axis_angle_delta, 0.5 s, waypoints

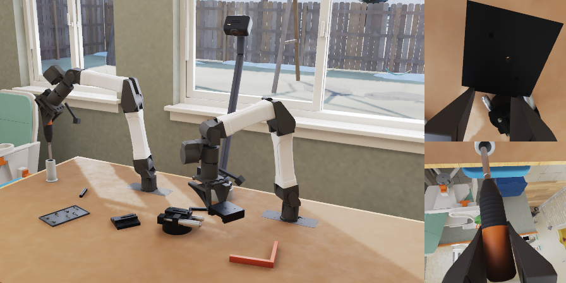R 169 -721 255, 17 -68 -72, 97 24 0, 36. L 311 119 110, 2 -1 -100, 89 -45 2, 52. Camera 1555 667 728, -87 -40 -28, -42 91 2

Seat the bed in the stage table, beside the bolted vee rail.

right position: 0.0 0.0 0.0; gripper: 2.6
left position: -2.0 -8.6 0.5; rotation: 0.02 0.01 -1.00 32.4; gripper: 4.1
